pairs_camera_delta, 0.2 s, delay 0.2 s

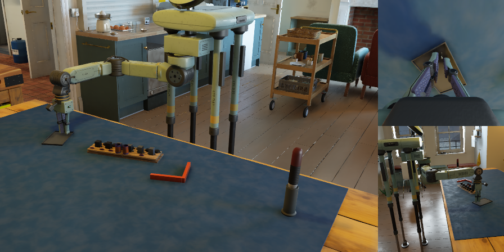R -581 16 1745, -3 93 37, 84 23 -50, 12. Base. Camera 707, 2 -93 -37

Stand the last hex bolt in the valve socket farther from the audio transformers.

position x=+0 y=+6 z=+3 rotation rx=+0.0 ry=+1.1 rz=+0.4 | base forward=+0 left=+0 turn_left=+0.0
